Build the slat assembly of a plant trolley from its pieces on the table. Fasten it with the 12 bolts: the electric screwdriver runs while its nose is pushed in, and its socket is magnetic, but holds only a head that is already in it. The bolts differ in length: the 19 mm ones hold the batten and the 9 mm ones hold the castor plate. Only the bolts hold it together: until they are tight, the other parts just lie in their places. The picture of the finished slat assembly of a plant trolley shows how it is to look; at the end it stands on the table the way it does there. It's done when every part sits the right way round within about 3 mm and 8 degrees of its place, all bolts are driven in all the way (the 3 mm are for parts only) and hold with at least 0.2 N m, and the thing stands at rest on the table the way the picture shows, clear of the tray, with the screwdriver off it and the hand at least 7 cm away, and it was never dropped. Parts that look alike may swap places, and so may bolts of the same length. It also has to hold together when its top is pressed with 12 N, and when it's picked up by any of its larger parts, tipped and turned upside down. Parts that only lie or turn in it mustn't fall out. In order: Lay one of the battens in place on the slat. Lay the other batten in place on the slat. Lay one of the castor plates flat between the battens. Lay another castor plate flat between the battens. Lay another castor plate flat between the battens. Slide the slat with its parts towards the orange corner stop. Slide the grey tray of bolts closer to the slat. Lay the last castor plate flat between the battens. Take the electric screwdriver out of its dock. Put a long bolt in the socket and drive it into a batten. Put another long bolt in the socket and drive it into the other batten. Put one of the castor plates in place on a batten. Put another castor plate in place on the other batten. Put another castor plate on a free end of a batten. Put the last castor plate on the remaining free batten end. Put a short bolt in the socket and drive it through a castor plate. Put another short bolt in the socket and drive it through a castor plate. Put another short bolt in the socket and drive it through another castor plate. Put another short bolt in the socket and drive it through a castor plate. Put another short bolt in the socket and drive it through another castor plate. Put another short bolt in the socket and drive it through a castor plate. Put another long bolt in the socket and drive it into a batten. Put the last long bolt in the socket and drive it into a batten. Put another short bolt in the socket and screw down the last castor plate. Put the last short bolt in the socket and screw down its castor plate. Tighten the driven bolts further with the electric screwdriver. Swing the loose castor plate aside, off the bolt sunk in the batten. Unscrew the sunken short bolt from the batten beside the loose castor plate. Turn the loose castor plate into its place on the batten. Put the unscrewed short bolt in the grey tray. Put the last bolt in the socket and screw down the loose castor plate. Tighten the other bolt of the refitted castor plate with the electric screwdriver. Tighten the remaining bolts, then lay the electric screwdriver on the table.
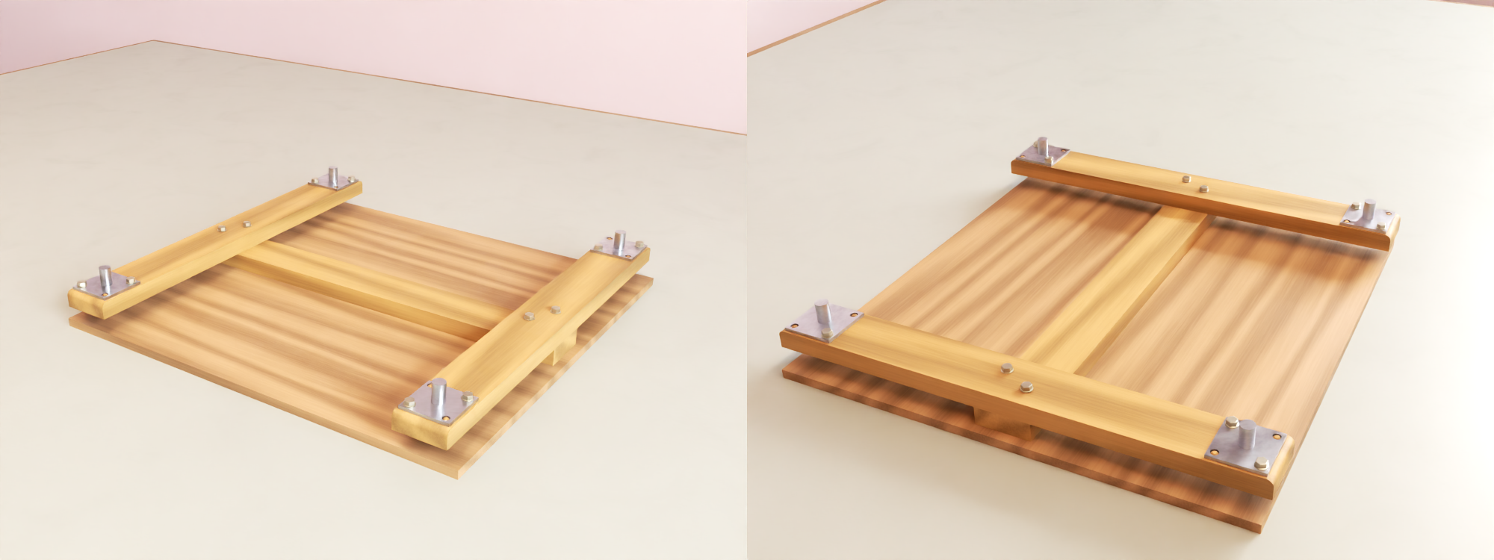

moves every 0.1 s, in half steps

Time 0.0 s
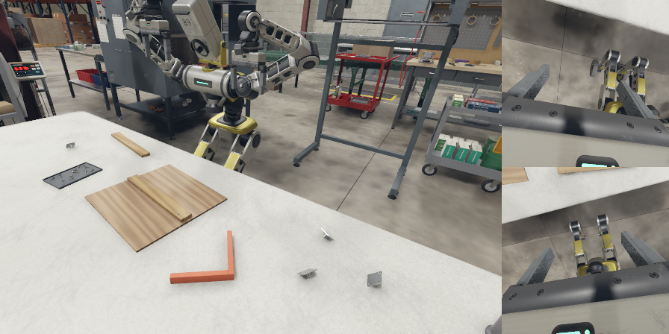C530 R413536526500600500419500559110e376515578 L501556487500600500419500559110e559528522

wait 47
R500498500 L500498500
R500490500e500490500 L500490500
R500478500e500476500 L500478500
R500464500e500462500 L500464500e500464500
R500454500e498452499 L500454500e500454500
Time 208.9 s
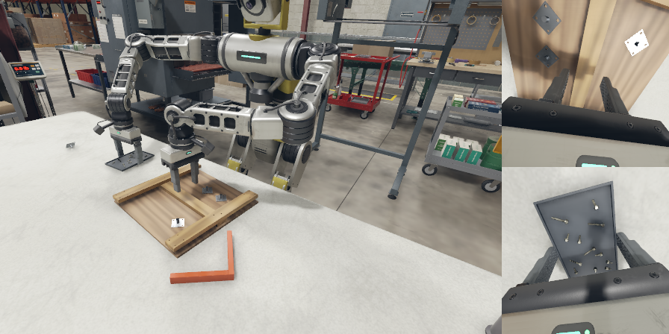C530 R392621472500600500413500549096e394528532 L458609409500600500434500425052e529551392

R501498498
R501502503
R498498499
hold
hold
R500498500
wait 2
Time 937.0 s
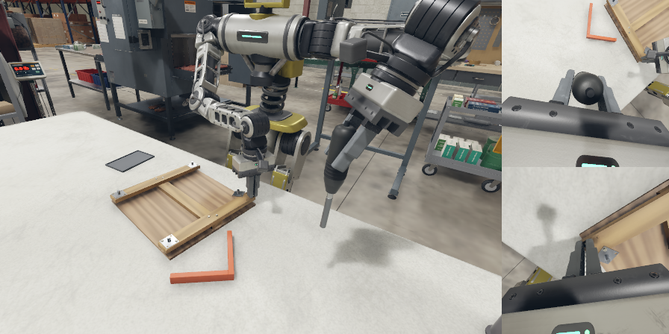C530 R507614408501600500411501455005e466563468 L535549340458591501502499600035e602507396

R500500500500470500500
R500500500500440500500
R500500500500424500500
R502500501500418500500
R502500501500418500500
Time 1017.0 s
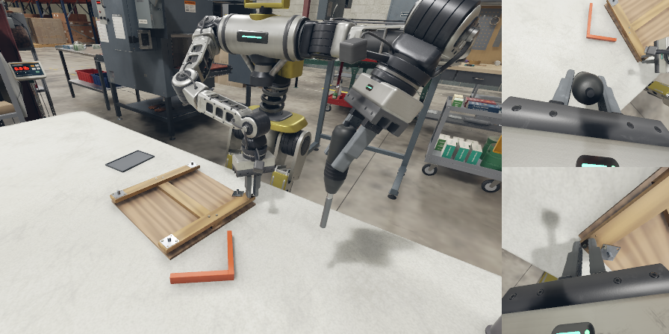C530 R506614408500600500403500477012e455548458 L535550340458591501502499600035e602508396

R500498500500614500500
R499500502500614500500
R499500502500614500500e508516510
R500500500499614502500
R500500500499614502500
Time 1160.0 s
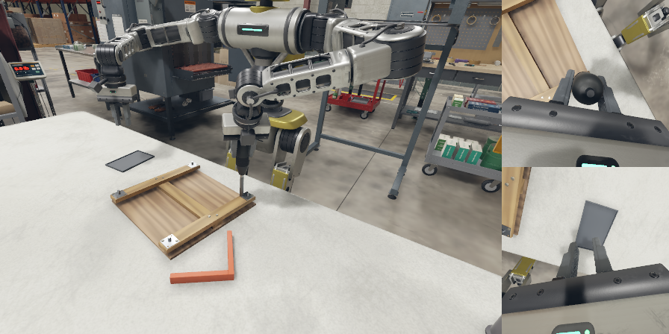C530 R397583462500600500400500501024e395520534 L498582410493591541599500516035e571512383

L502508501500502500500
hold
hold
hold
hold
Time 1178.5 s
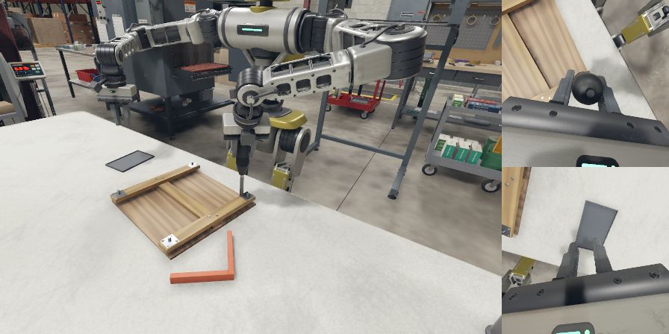C530 R397583462500600500400500501024e395520534 L498582410493591541599500516035e571512383

hold
hold
hold
hold
hold
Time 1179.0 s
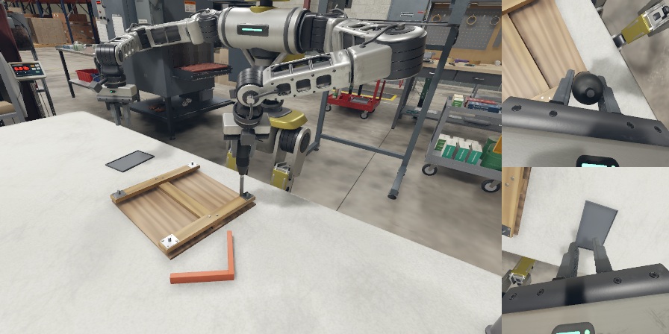C530 R397583462500600500400500501024e395520534 L498582410493591541599500516035e571512383

hold
hold
hold
hold
L501506503
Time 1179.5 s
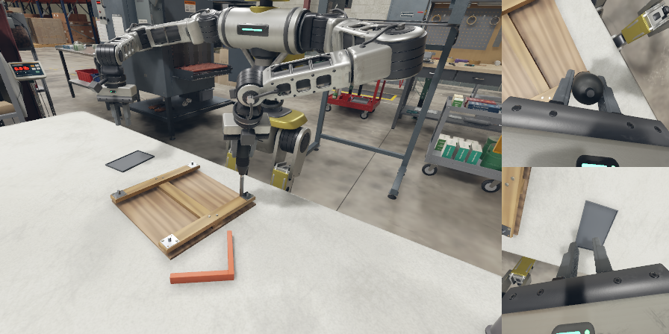C530 R397583462500600500400500501024e395520534 L498582410493591541599500516035e571512383

L501500503
L506494499502500504500
L515496491510500511500
L524498484516500519500
L531500479519500526500
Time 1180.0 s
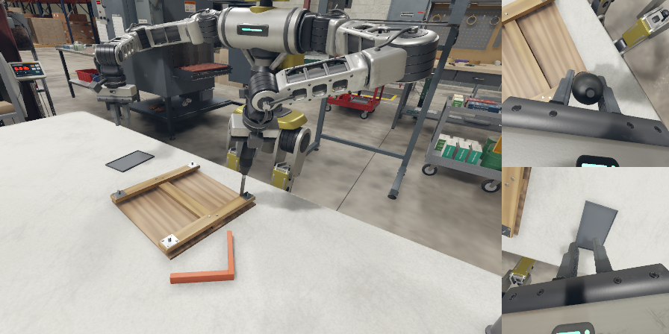C530 R397583462500600500400500501024e395520534 L502581408484586548598509516035e578513385

L535504477523500528500
L535506477523500528500
L529506480519502523500
L518502485511502516500
L509494494
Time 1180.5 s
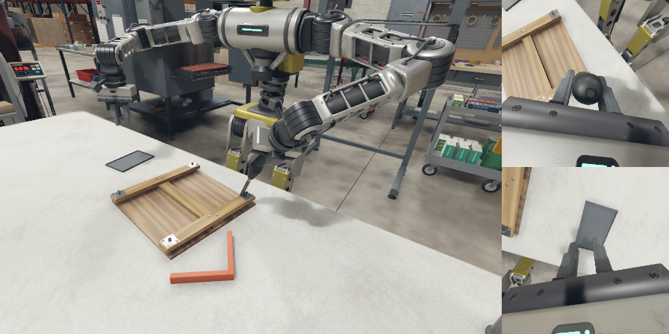C530 R397583462500600500400500501024e395520534 L509583403467573560594527519035e591517391

L504486498502500501500
L503476499
L501468498
L493462493500498500500
L482462487499492497500e493482493
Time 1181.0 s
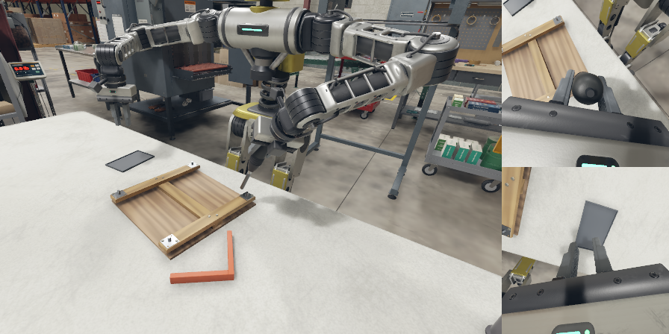C530 R397583462500600500400500501024e395520534 L508575402466573560594527520035e593515391

L465468476498486492500
L447480465497480489500
L430490454498474487500
L420496446497470486500
L417498444495468485500
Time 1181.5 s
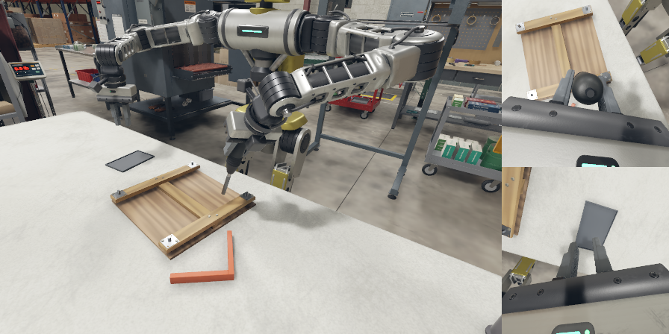C530 R397583462500600500400500501024e395521534 L492572391463578550590517540035e581513386

L417498444495468485500e424490479
L418498442496468483500
L419498441496468483500
L421500442495468485500
L419498441493468484500e407486499
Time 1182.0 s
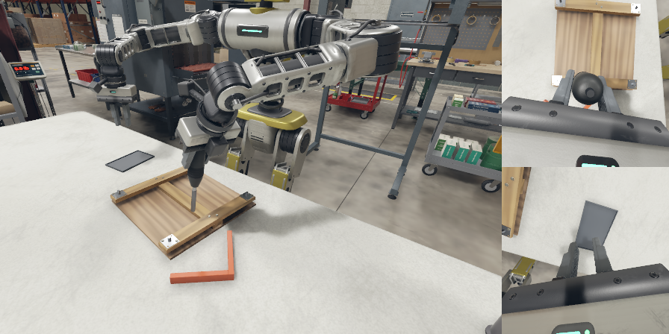C530 R397583462500600500400500501024e395520534 L470572376463585537577506564035e559512382

L420498443495468485500
L423502445495470485500
L438510452497474486500
L452512463496480491500
L470514477497486493500
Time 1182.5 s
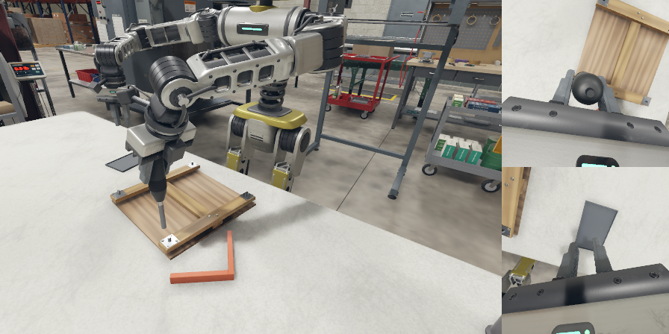C530 R396583462500600500400500501024e395520534 L454573364466590526561500579035e534511385

L486512489
L496508495
hold
L501500498
hold
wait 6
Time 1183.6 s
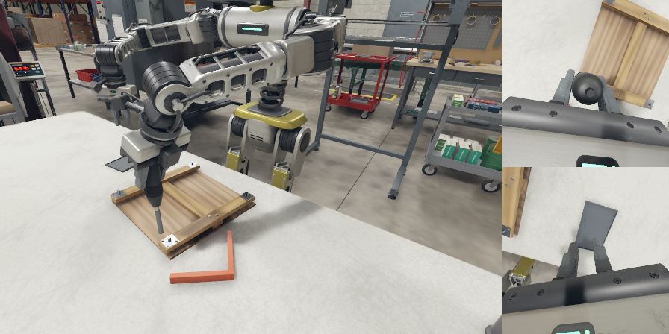C530 R397583462500600500400500501024e395519534 L452575363467591525559500581035e530513387

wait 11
L500506500
L501516498
L501520498
L501518498
L500512500
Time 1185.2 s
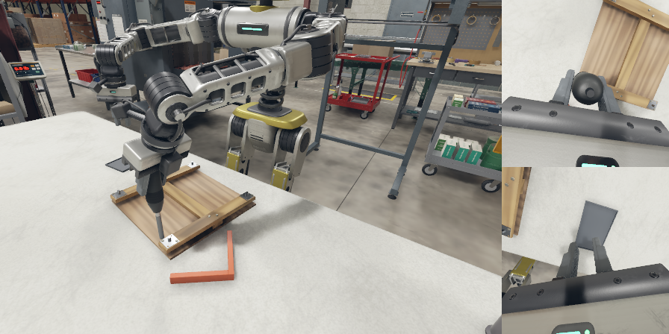C530 R397583462500600500400500501024e395520534 L452579362467591525559500581035e529515388

L502508501500498500500
L500502500
L499502502
L500502500
L502502497
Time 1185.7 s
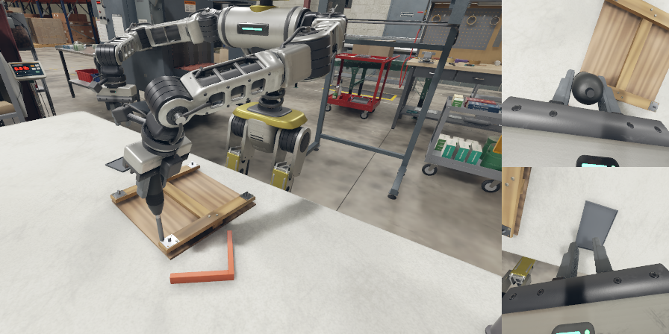C530 R397583462500600500400500501024e395519534 L452580363466591524558500581035e529516388

L504502498
L502504504
L500504504
L497502501
L500502500
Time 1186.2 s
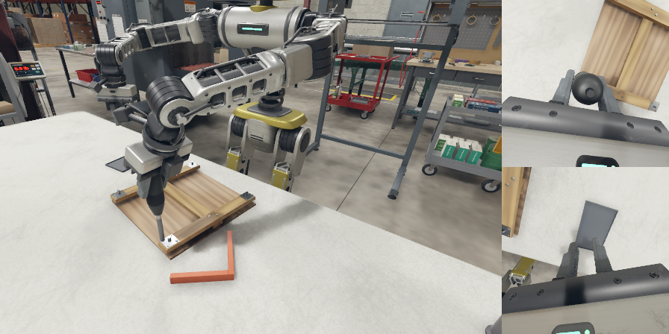C530 R397583462500600500400500501024e395520534 L452580362466591524558500581035e530516388

L502502501
hold
L499504502
L499508502
L500512500
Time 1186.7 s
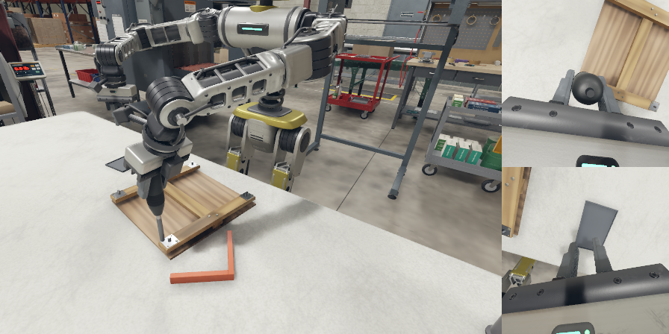C530 R397583462500600500400500501024e395520534 L452581362466591524558500581035e530516388

L502514501e493502503
Re500504500 L502516501
Le494504501
hold
hold
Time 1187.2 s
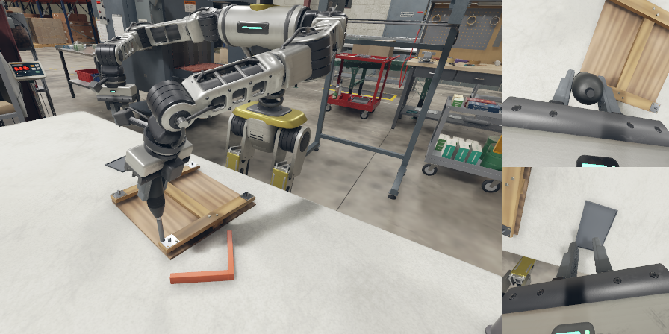C530 R396582462500600500400500501024e395519534 L452582362466591524558500582035e529516388

hold
hold
hold
hold
hold
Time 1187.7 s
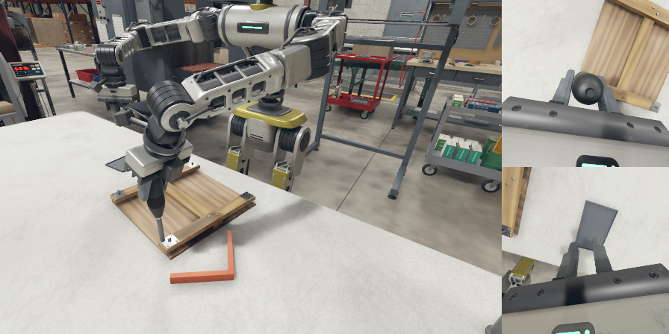C530 R397583462500600500400500501024e395519533 L452582362466591524558500581035e529516388

hold
hold
hold
hold
hold
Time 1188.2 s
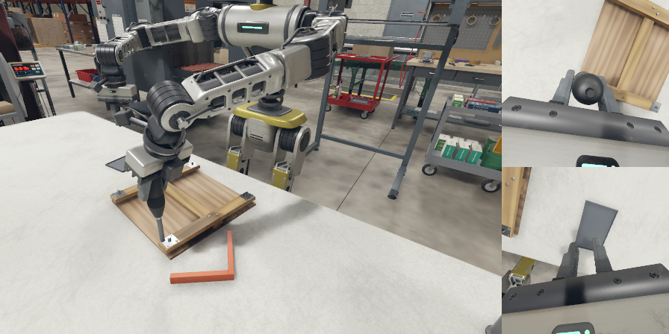C530 R397583462500600500400500501024e395519533 L452582362466591524558500581035e529516388

hold
hold
hold
hold
hold
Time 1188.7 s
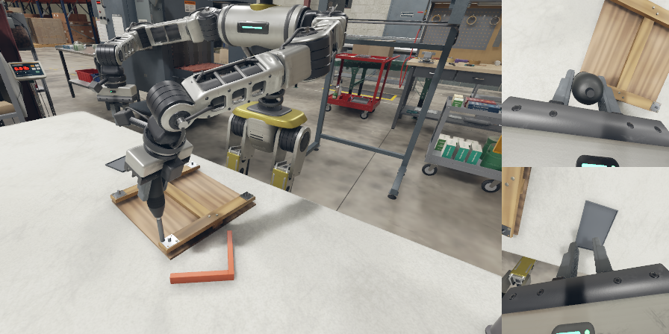C530 R397583462500600500400500501024e395519533 L452582362466591524558500581035e529516388

hold
hold
hold
hold
hold
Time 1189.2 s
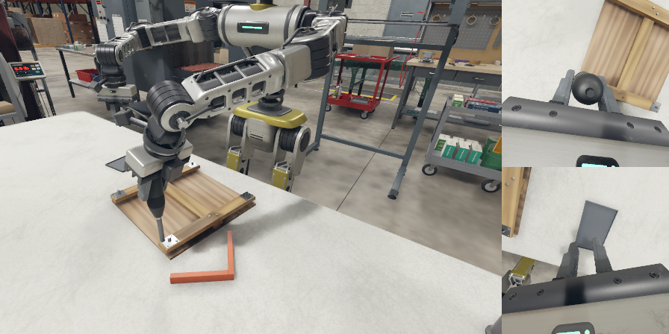C530 R397583462500600500400500501024e395519533 L452582362466591524558500581035e529516388

hold
hold
hold
hold
hold
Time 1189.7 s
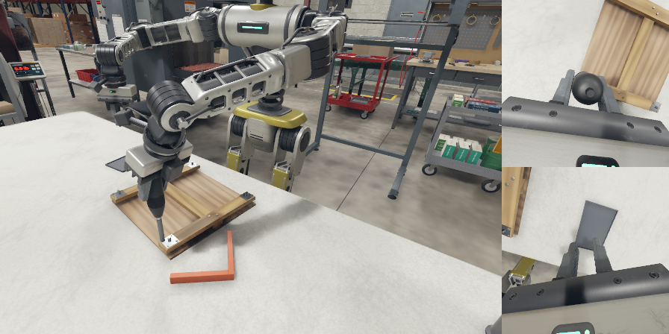C530 R397583462500600500400500501024e395519533 L452582362466591524558500581035e529516388

hold
hold
hold
hold
hold
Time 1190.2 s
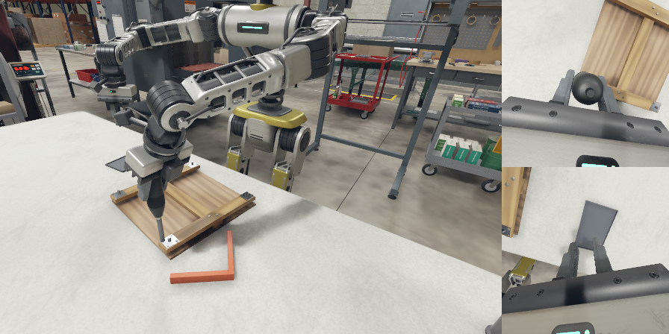C530 R397583462500600500400500501024e395519533 L452582362466591524558500581035e529516388

hold
hold
hold
hold
hold
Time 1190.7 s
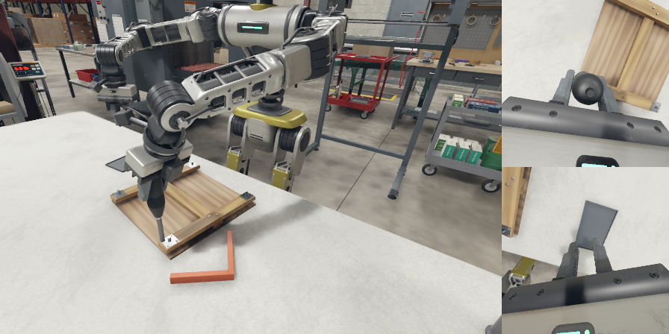C530 R397583462500600500400500501024e395519533 L452582362466591524558500581035e529516388

hold
hold
hold
hold
hold
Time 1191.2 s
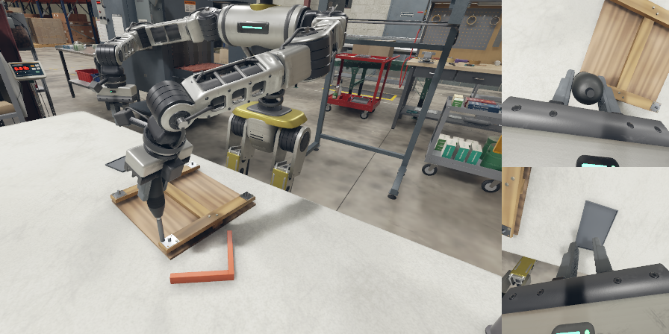C530 R397583462500600500400500501024e395519533 L452582362466591524558500581035e529516388

hold
hold
hold
hold
hold
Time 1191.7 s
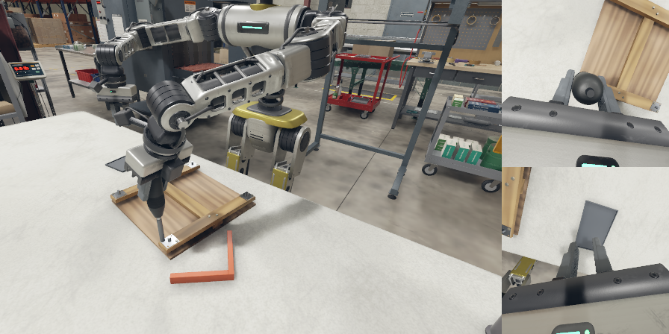C530 R397583462500600500400500501024e395519533 L452582362466591524558500581035e529516388

hold
hold
hold
hold
hold
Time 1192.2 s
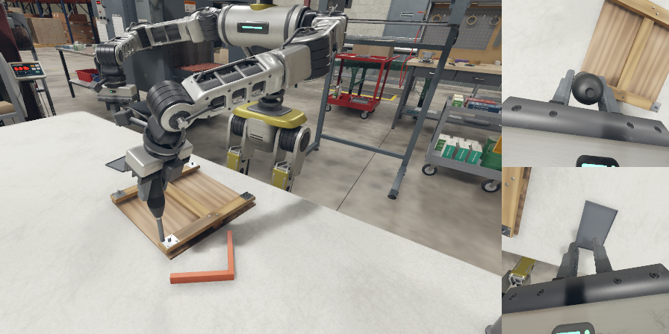C530 R397583462500600500400500501024e395519533 L452582362466591524558500581035e529516388

hold
hold
hold
hold
hold
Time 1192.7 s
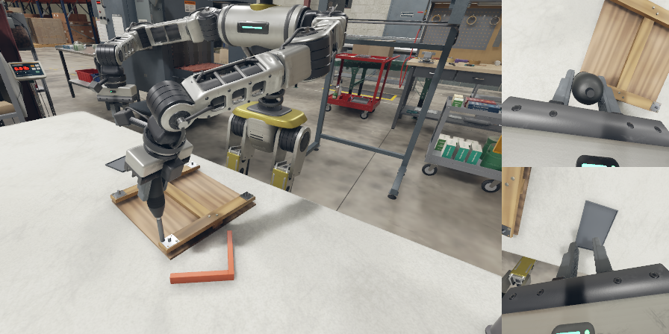C530 R397583462500600500400500501024e395519533 L452582362466591524558500581035e529516388

hold
hold
hold
hold
L502508501
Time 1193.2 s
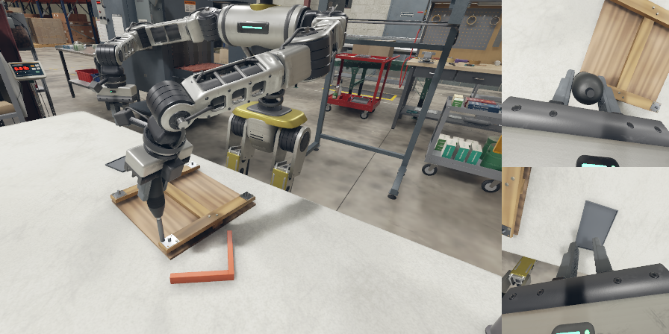C530 R397583462500600500400500501024e395519533 L452582362466591524558500581035e529516388

L500502500
L503496499499500502500
L513496501498500511500
L527498502496500521500
L537500504495502530500
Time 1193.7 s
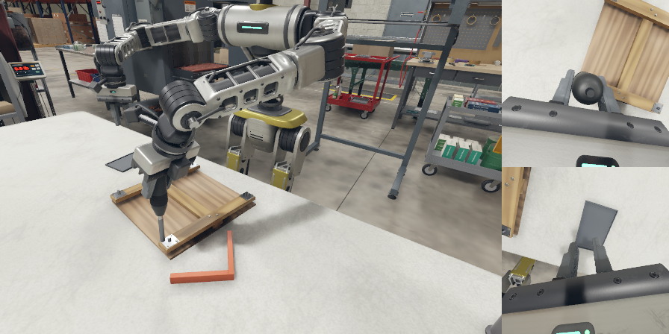C530 R397583462500600500400500501024e395519534 L455581363459588523558506581035e538516385

L542502505493502534500
L542504505493500534500
L539504505494500532500
L528500503495500523500
L515494502498500511500
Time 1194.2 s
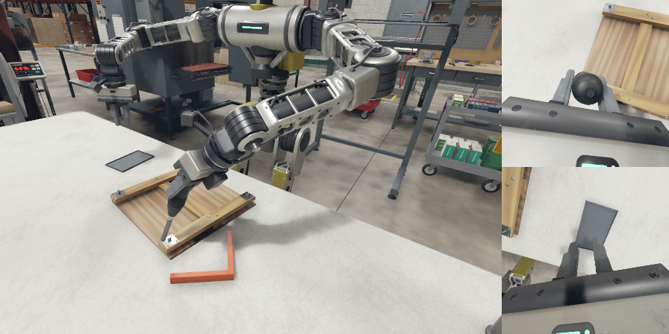C530 R397583462500600500400500501024e395519534 L465582364435573519553526580035e563522384

L504488500
L500482500
L499470497
L498462499498502499500e500476496
L496462500499504494500
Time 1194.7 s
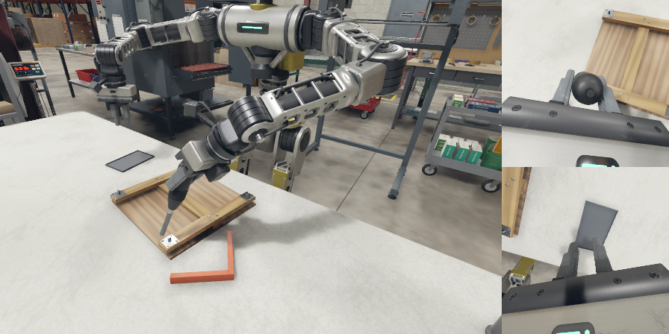C530 R397583462500600500400500501024e395519533 L465577364435573519554527580035e564519383

L494472499500508488500
L492488497501514479500
L489500498502518473500
L485506498502520471500
L486508496500520469500
